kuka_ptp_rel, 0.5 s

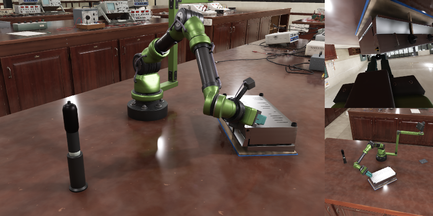R joints 16 50 -19 85 38 112 5, 487 -41 117, 24 88 -40, -97 26 0, 16. Camera 789 -906 479, -58 74 -35, 79 62 0

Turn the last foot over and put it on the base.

PTP_REL {A1 0.04, A2 0.14, A3 0.06, A4 -0.15, A5 0.01, A6 0.03, A7 -0.01}
GRIP(30.9)
